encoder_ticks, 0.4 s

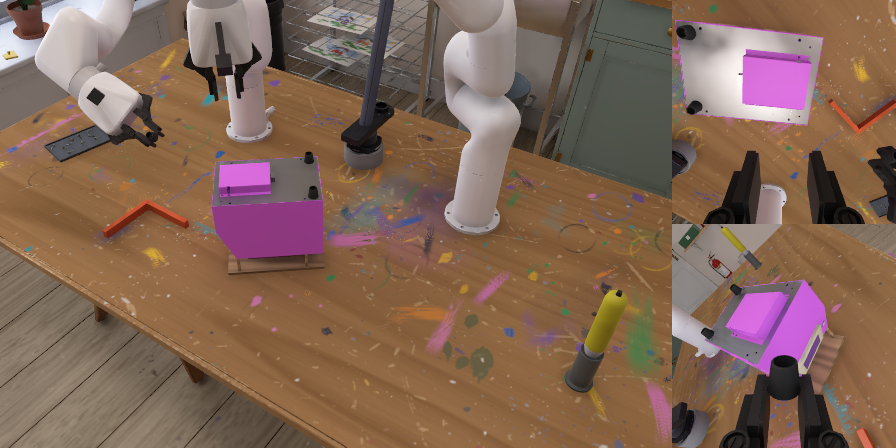R joints -31 2 14 129 61 88 -95, 465 -233 248, -1 93 -37, 77 -23 -60, 19. L joints 33 12 15 75 -3 94 93, 425 -42 397, 0 0 -100, 71 -70 0, 32. Camera 1132 648 928, -63 -41 -66, -55 84 1
1695,2074,2202,3520,2744,3049,973,19,2429,2179,2213,2903,2015,3116,3103,32

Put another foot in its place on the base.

1754,2022,2249,3617,2944,3078,657,0,2429,2179,2214,2903,2015,3116,3102,32
